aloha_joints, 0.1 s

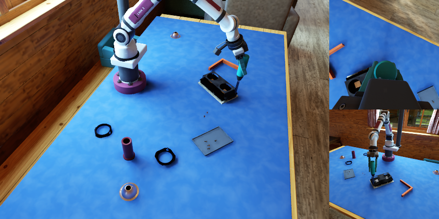R joints -3 35 89 5 39 -40, 543 67 172, 40 17 -90, 38 -93 0, 34. Camera 486 -901 814, -22 67 -71, 95 31 0
[-0.059, 0.604, 1.546, 0.090, 0.672, -0.692, 0.42]

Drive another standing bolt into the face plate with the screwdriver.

[-0.058, 0.605, 1.550, 0.095, 0.667, -0.694, 0.00]
